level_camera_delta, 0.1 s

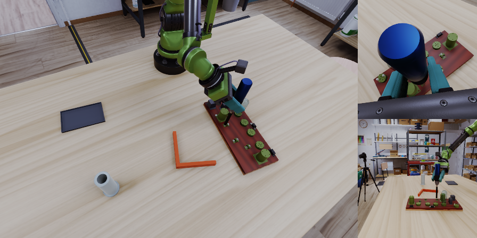R 217 434 364, 75 65 -10, -13 0 -99, 37. Camera 588, 6 83 56, 100 -7 0

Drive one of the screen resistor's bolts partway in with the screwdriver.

R499504500500500500464
